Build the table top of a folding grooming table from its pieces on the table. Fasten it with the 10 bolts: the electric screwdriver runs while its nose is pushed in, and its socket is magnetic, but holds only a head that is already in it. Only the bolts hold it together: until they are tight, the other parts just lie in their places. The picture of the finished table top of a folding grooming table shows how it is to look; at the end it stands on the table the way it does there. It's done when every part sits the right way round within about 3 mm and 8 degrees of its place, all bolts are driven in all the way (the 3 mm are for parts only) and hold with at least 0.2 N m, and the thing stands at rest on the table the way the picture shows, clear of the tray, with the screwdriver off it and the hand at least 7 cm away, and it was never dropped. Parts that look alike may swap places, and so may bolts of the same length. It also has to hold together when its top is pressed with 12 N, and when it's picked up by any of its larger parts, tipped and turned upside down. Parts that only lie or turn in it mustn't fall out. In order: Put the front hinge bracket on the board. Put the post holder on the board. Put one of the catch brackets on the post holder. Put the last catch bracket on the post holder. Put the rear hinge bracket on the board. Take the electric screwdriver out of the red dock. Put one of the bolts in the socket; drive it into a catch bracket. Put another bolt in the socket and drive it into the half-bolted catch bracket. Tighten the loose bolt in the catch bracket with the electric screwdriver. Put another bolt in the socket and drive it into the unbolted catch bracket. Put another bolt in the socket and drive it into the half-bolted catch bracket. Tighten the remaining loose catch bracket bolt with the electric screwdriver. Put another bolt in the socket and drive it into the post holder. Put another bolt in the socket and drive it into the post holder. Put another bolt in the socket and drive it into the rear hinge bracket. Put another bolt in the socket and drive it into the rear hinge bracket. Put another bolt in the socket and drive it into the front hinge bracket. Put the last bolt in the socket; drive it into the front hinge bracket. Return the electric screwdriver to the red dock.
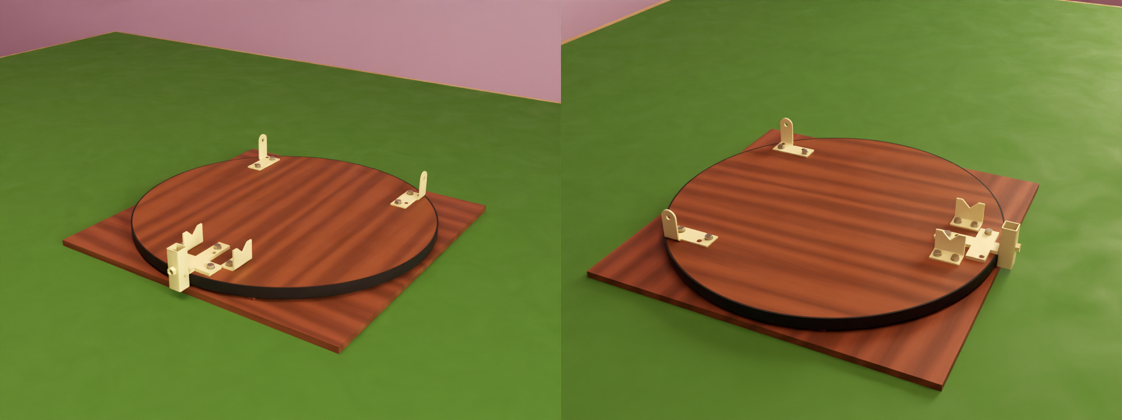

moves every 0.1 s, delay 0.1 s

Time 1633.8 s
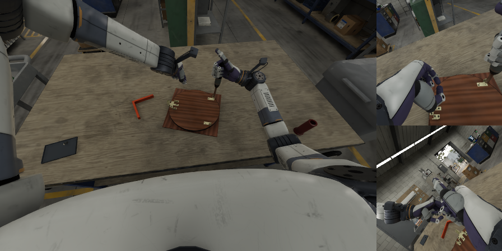C560 R527590370409490459461483591000t568594580i522535564m505532559r488529555l472536567e591613288 L499606373534594504513499401000t518462606i519443608m506457574r490460566l479461559e433511307

hold
hold
hold
hold
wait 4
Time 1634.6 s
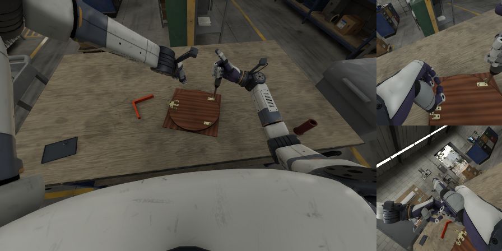C560 R527590370409490460462483591000t568594580i522535564m505532559r488529555l472536567e591613287 L499606373534594504513500401000t518462606i519443608m506457574r490460566l479461559e433511307

hold
hold
hold
hold
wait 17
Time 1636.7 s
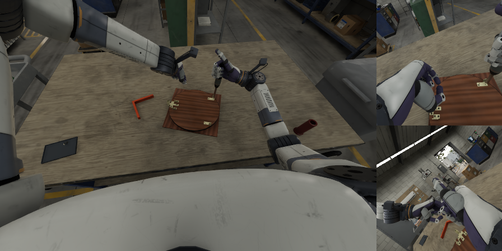C560 R527590370409490460462483591000t568594580i522535564m505532559r488529555l472536567e591613287 L499606373534594504513500401000t518462606i519443608m506457574r490460566l479461559e433511307

hold
hold
hold
hold
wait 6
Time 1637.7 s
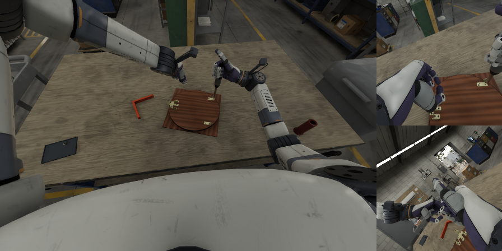C560 R527590370409490460462483591000t568594580i522535564m505532559r488529555l472536567e591613287 L499606373534594504513500401000t518462606i519443608m506457574r490460566l479461559e433511307

hold
hold
hold
hold
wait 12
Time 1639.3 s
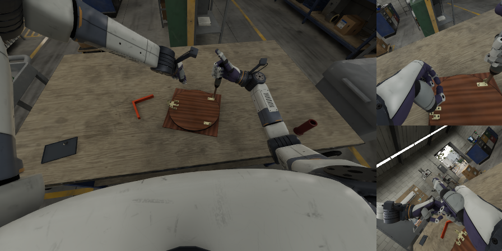C560 R527590370409490460462483591000t568594580i522535564m505532559r488529555l472536567e591613287 L499606373534594504513500401000t518462606i519443608m506457574r490460566l479461559e433511307

hold
hold
hold
hold
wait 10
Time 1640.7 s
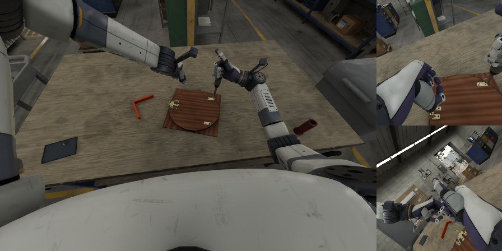C560 R527590370409490460462483591000t568594580i522535564m505532559r488529555l472536567e591613287 L499606373534594504513500401000t518462606i519443608m506457574r490460566l479461559e433511307

hold
R500500500
R500501500
R500503500
R500505500
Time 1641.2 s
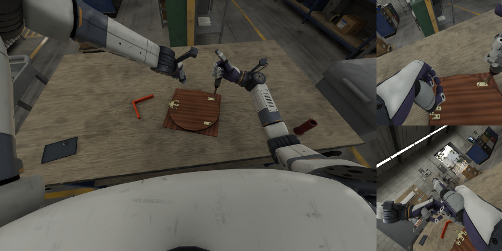C560 R527591370409490460462483591000t568594580i522535564m505532559r488529555l472536567e591613287 L499606373534594504513500401000t518462606i519443608m506457574r490460566l479461559e433511307

R500505500
R499504499
hold
hold
